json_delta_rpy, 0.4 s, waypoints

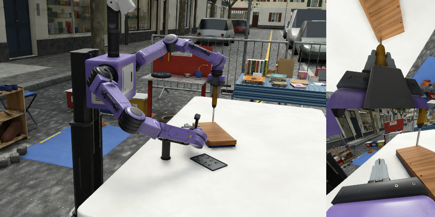R 461 -47 849, -34 94 -7, 94 35 0, 2. L 589 226 962, 0 0 -100, -98 19 0, 29. Base. Camera 610 -1597 1392, -17 95 -28, 98 19 3

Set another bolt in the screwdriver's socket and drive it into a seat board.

{"right": {"position": {"x": 0.9, "y": -0.4, "z": 0.0}, "rotation": {"roll": -0.1, "pitch": 0.1, "yaw": -0.1}, "grip": 0.00}, "left": {"position": {"x": 0.0, "y": 0.7, "z": -4.8}, "rotation": {"roll": 0.1, "pitch": 0.2, "yaw": 0.0}, "grip": 0.00}}
